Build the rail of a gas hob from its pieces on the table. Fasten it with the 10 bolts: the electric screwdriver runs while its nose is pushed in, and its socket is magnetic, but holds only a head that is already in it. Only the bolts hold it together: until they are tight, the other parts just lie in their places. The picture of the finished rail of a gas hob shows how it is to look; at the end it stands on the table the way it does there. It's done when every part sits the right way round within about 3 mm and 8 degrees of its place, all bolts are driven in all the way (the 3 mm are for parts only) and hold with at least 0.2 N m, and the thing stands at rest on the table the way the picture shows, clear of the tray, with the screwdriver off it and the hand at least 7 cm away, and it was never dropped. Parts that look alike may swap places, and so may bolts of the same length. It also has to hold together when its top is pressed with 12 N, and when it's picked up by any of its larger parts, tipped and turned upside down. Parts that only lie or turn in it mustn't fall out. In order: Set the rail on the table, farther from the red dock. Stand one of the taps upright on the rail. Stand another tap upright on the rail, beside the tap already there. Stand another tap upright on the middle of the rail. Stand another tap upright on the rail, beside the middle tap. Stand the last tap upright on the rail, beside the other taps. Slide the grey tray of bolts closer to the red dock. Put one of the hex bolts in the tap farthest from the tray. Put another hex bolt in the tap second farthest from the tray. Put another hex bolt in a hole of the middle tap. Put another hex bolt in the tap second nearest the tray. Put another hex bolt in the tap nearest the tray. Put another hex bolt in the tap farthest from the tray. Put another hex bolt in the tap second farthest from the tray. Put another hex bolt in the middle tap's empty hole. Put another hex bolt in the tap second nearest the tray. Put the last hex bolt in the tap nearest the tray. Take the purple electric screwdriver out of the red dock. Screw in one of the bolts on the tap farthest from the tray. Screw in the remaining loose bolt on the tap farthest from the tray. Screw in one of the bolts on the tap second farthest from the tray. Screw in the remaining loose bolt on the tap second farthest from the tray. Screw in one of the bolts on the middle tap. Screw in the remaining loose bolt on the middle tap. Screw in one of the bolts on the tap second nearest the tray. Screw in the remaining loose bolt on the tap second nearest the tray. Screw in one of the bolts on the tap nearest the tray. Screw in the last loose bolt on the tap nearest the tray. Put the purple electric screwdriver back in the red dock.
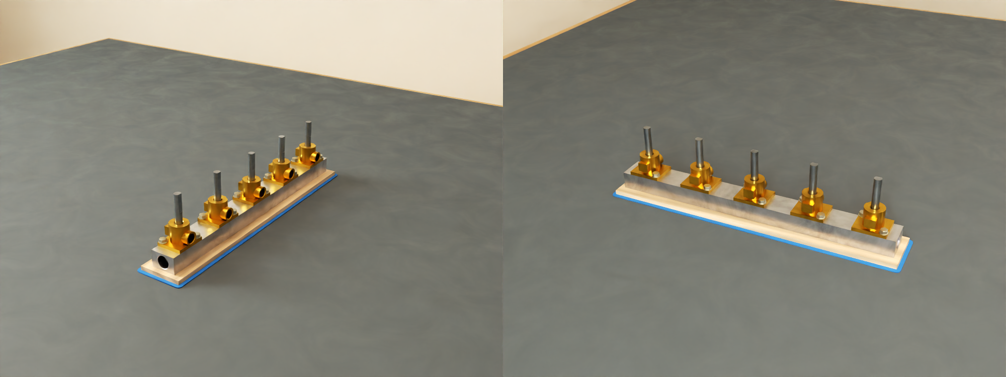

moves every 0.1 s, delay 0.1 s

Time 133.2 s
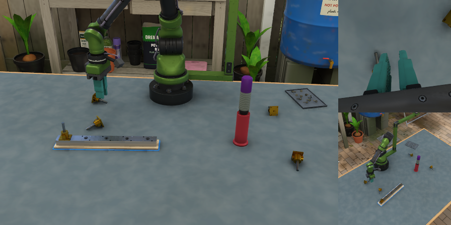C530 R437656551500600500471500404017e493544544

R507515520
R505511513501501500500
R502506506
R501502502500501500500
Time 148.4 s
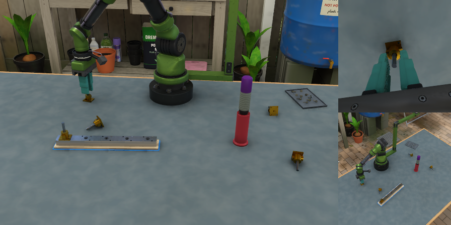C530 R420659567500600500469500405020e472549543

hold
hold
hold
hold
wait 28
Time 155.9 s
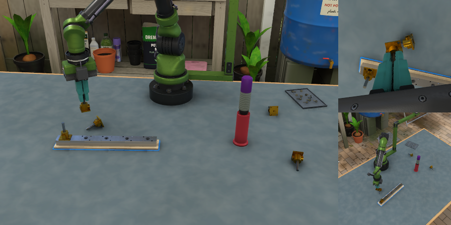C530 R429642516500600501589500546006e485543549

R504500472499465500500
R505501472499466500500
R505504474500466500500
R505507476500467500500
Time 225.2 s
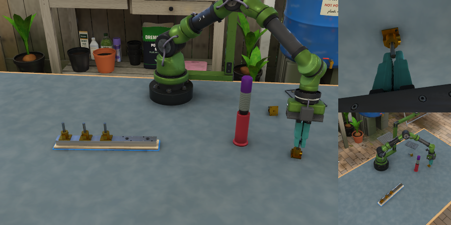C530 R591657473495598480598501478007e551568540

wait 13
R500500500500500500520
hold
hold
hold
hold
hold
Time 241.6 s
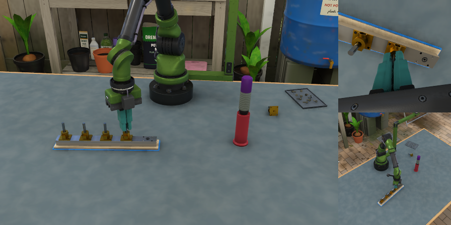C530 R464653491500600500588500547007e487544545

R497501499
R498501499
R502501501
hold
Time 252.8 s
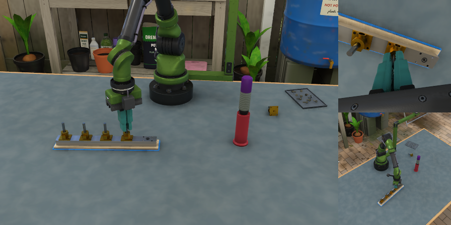C530 R464654491500600500588500547014e487544544

R500500500
hold
R500498500
R500495500
R502490500
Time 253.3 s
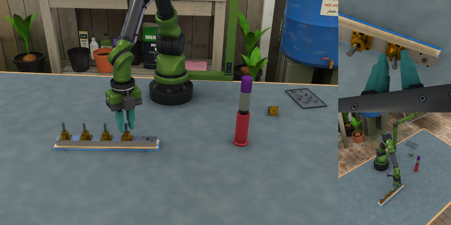C530 R464654491500600500588500547022e487544544

R505485500500500500495
R512483500500501500500
R520484500500502500500
R531488501500503500505
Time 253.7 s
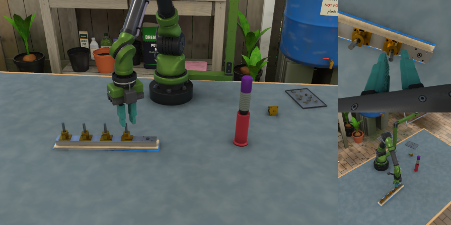C530 R467648491500600500588500547022e490542548

R542492503500504500500
R548497505500504500500
R552501506500504500500
R553503508500505500500
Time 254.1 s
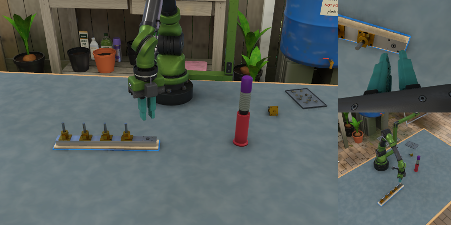C530 R484644492499600500591501542017e495540554

R553503510500505499500
R553503512500505499500
R554503514500505499500
R553504516500505500500
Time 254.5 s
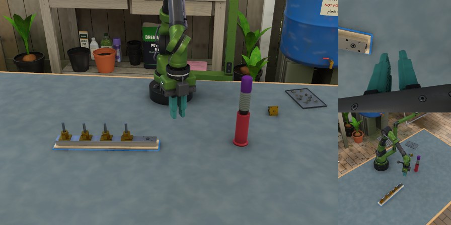C530 R507645497499600500594501535017e500539557

R551505518500505500500
R550506522501505499500
R550506524501505499500
R549506526500505499500
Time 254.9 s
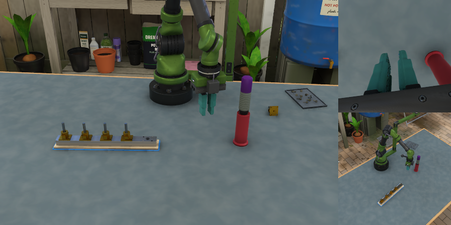C530 R529648505499600500596501528017e504539558

R548505528500504499500
R545506530500505500500
R543507530500505500500
R541508530500505499500
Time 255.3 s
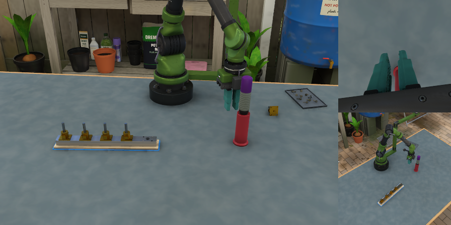C530 R549650517499600500598501522017e510540557

R540507530500505499500
R539508532500505500500
R538510534500505500500
R537511535501505499500
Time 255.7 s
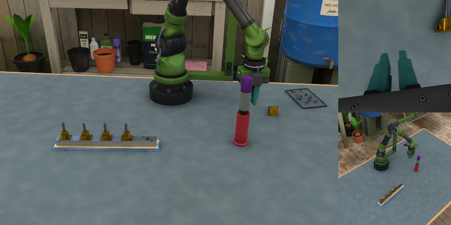C530 R567653530499600499599501514017e518542556

R537511534501504499500e524510494
R532512531500503500500e522512490
R526512527500503500500e519512489
R518510520500502499500e514510491
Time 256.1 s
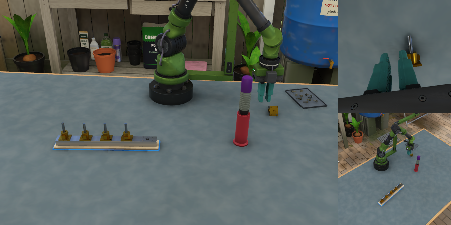C530 R582658545499600500600501508017e528546553

R511508512500501499500
R505505506
hold
hold
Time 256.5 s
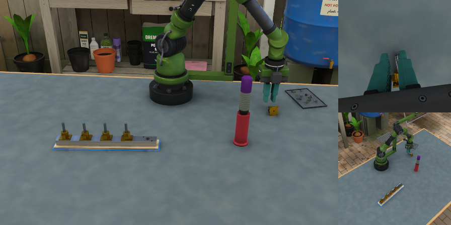C530 R588662551499600500600501506017e533549551

hold
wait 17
R500503500e501503494
R500507500
R500512500e505507490
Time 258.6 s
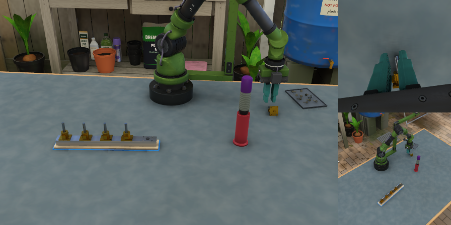C530 R588662551500600500600500507017e533550550

R500514500
R500511499
R500507500
hold
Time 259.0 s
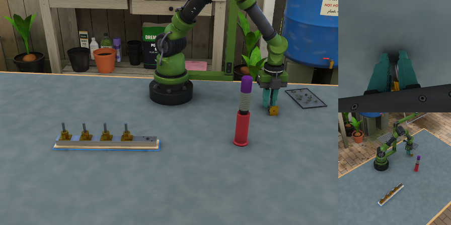C530 R588667551500600500600500506017e536552547

R500501500
R500500500500500500483
hold
hold
hold
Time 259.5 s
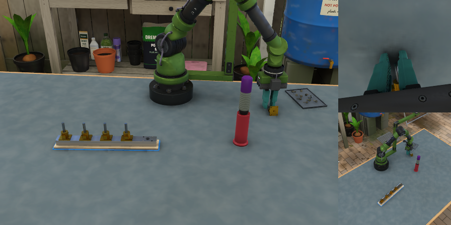C530 R588668551500600500600500506017e536553547

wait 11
R500500500500500500509
hold
hold
R500498500501500500500
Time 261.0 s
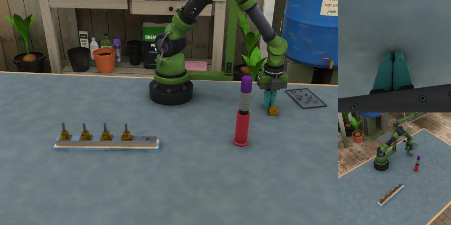C530 R588668551500600500600500506006e536553547

R500496499
R501491496502500500500
R501487494504500500500
R501485491505500500500
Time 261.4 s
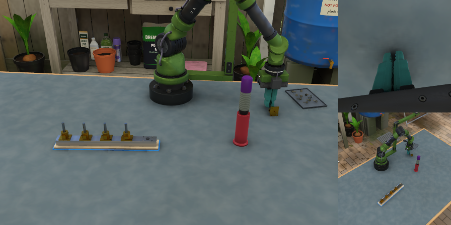C530 R588666550500600503600500506007e535552546

R501484489504500500500
R501485488505500501509
R502487487505500501500
R502490485505500500500
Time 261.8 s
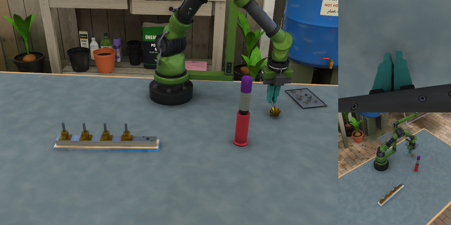C530 R588659545499599510600500506007e530551543

R501493484504500500500
R500496484504500500500
R500498486503500500500
R501500489503500501500
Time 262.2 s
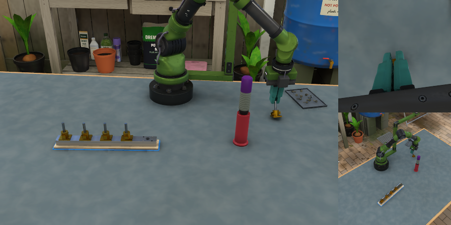C530 R589656538499599516600500507007e528553538

R502502490503500501500
R501502491502500500500
R500502493502500500500
hold
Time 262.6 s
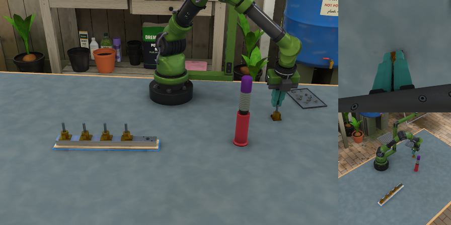C530 R589657534498598520600500507007e528555535

R500501498
hold
hold
hold
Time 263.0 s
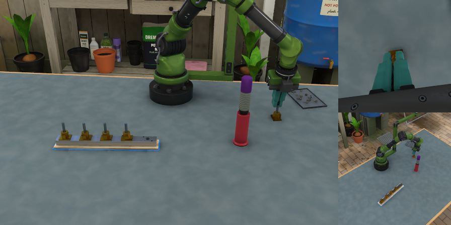C530 R589657534498598521600500507007e528556534

hold
hold
hold
hold
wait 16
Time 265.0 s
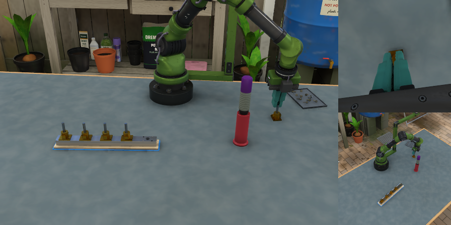C530 R589657534498598521600500507007e528556534

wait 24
R500501500500500500515
R500501500500500500513
hold
hold
hold
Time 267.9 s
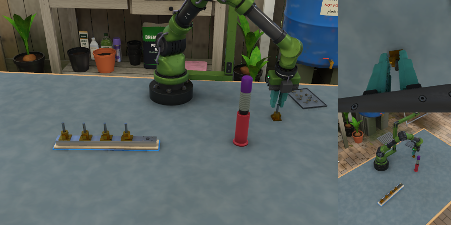C530 R589657533498598521600500507022e528556534

hold
R500500499498500500500
R501502497495500500500
R501504495491500499500
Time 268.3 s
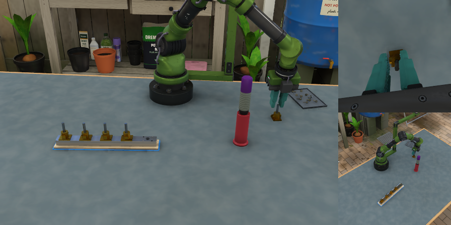C530 R589657533498598520600500506020e528556534

R502506492486500498500
R502505492485500499500
R502503495491500499500
hold
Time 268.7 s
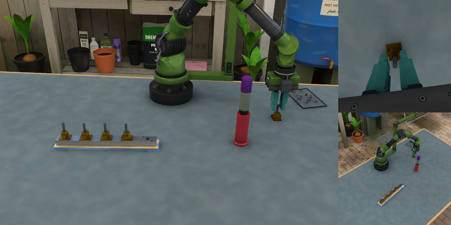C530 R590659531500600503600500506020e530553540

hold
R500499500500500500480
hold
hold
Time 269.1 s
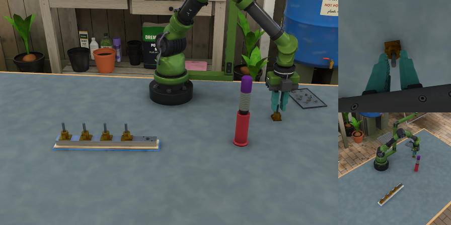C530 R590659530500600500600500507020e531553540

hold
hold
hold
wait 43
R499498501
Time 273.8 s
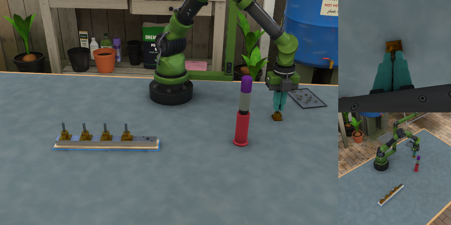C530 R590659530500600500600500507006e531553541

R498495500
R496490499500502501500
R493485497500504501500
R486480493500508500500
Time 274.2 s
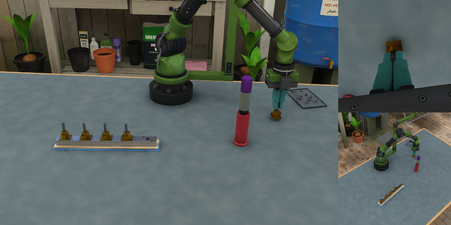C530 R589656530500600500600500504006e529552541

R477478490500512500500
R467478486500516500500
R460478484500519501500
R456481484500521501500
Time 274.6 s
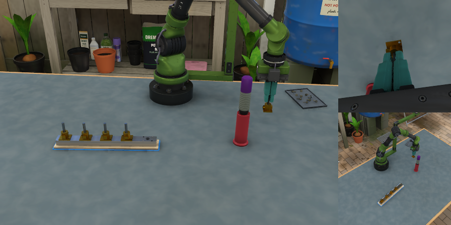C530 R578647525500600500599500485006e520545547

R454484485500521501500
R452486483500521500500
R451486482500522500500
R449488481501522501500
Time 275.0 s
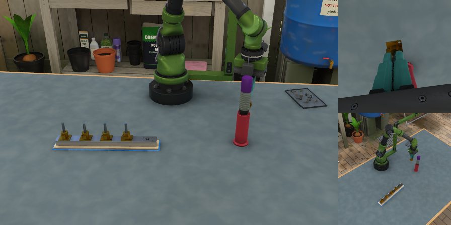C530 R557640518500600500589500454006e509540558

R448491480501521501500
R447493480500521501500
R448494480500522501500
R449496481500522501500
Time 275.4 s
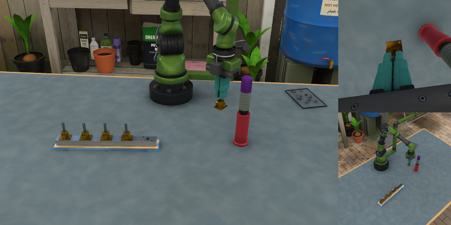C530 R535636509500600501570501428006e503538566

R449498482500521501500
R448500482500521501500
R447503481500522500500
R448507481500522500500
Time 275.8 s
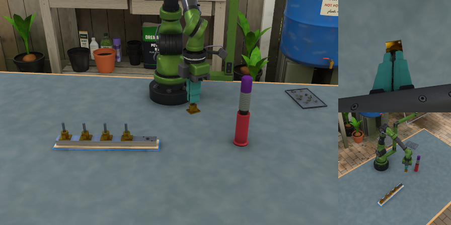C530 R513636501500600501543501410006e500537566

R451510482500521501500
R455512483500520501500
R459515486500518501500
R465516490500514501500
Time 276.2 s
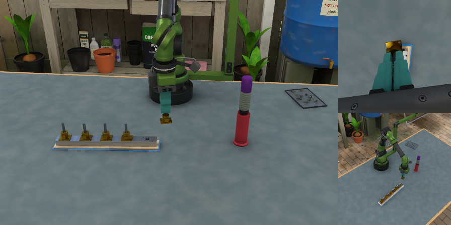C530 R492641494500600502513502401006e497539558

R471517492499511500500
R480516494499507500500
R489514497500503500500
R495512498
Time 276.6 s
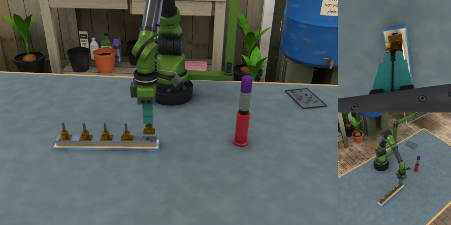C530 R481648491500600502499502400006e494541550

R498510499e494503494
R499507499
R499504500
R500502500
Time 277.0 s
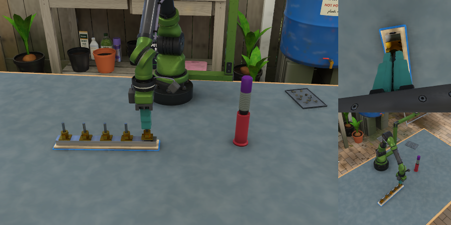C530 R480652490500600502499502400006e491543547

R500500500500501500500
hold
hold
hold
R500500500
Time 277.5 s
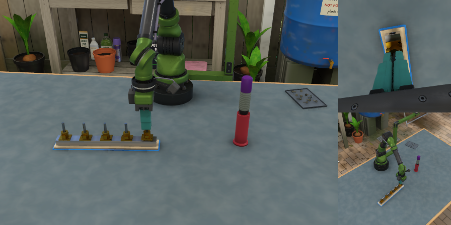C530 R480652490500600502498502400006e491543546

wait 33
R500501500
R500502500
R501502500500500501500
R502501500
R500501500
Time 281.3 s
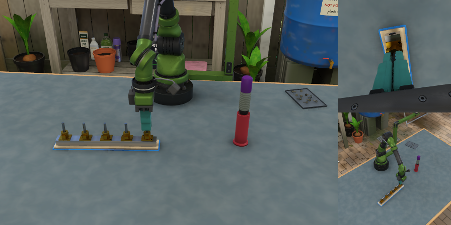C530 R480653490500600502498502400006e491543546

R497501499
R498501500
R502501500
R501501500
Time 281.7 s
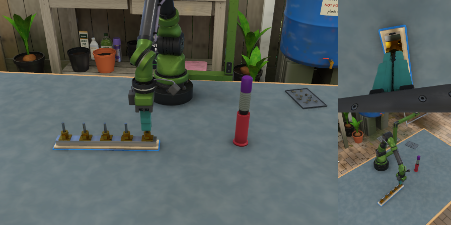C530 R480653490500600502498502400006e491543546

R498501500
R498501500
R500501500
hold
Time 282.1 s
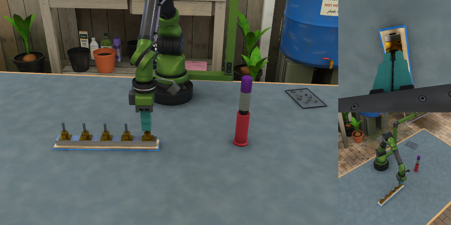C530 R480653490500600502498502400006e491543546

hold
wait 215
R500502500500500500516
hold
hold
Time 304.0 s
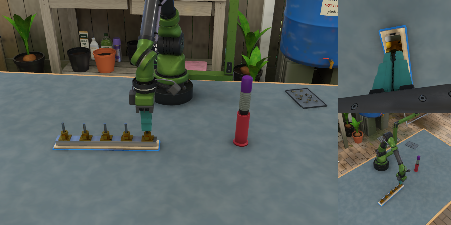C530 R480653490500600502498502400006e492543546

hold
hold
hold
R500499500
R500496500
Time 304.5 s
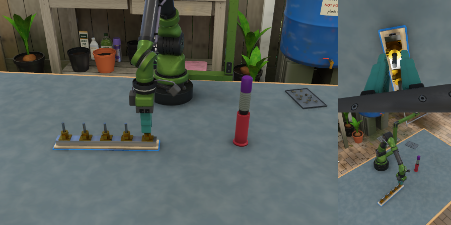C530 R480654490500600502498502400022e491543545

R501492499
R503488499500499500500
R507484501500498500490
R516484504500495500500
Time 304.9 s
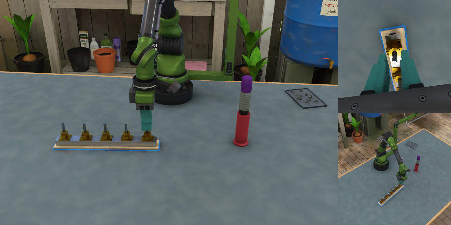C530 R481650490500600502498502400022e492542547

R526487507500492500500
R535491511500489500500
R541495515500486499500
R545499519500483499500
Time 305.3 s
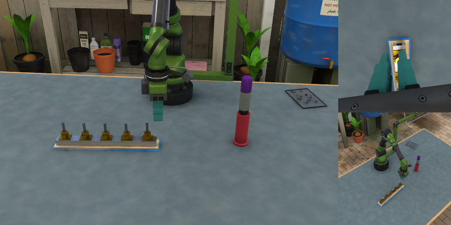C530 R491645493499600501510501400012e496540554

R549502520500481500500
R551502520500481500500
R551502520500482500500
R550502519500482499500
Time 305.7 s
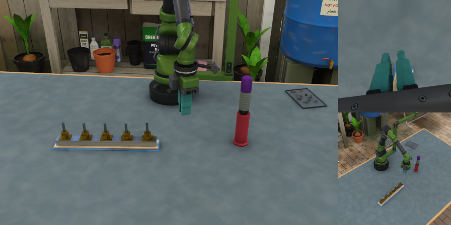C530 R512645501499600501536501407012e500538560

R549503519501481499500
R549505520501481500500
R548507521500482500500
R548506522500482499500
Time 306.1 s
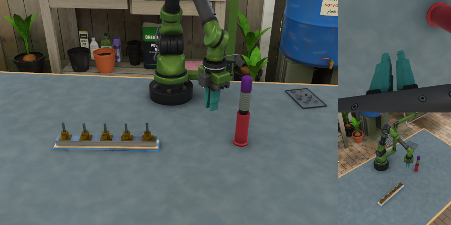C530 R533646510498600501560502420012e504538560

R549505521500481499500
R549506523500481499500
R548507525500481499500
R549506526500482499500
